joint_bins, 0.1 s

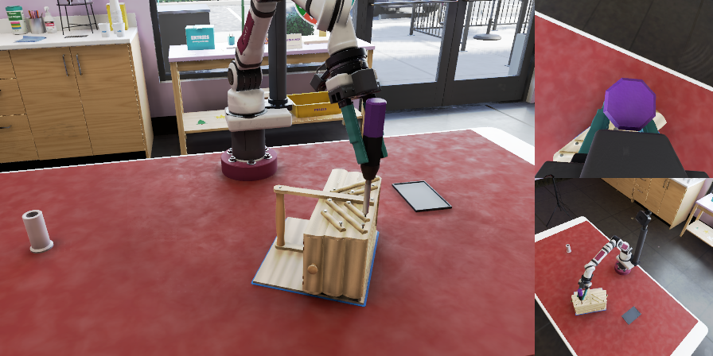R joints -12 33 71 -10 55 -24, 570 135 275, 47 15 -87, 33 -94 1, 31. Camera 1202 -152 570, -88 15 -45, 18 98 -2

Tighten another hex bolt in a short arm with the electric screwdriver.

128 128 128 128 128 128 0
